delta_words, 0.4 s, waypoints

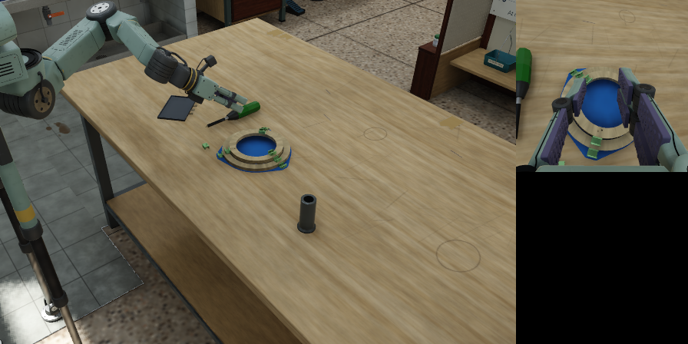R -65 760 1283, 76 59 27, 46 -19 -87, 38. Base. Camera 927, 0 62 78, 100 0 0

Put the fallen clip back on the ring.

R left 44 down 34 near 5 tipnear 9 ccw 4 tipleft 18 close 3
